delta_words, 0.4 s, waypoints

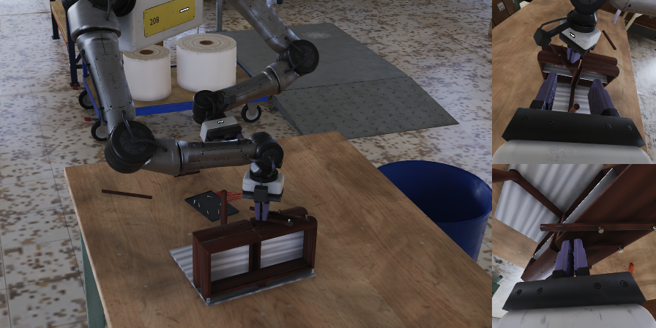R 63 995 1640, 0 100 0, 98 0 -18, 6. L -14 902 1789, 45 36 -82, -88 0 -48, 54. Base. Camera 1174, 1 46 89, 100 -2 0

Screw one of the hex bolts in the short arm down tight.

R down 2 cw 40 open 15 L down 1 near 1 B500500500
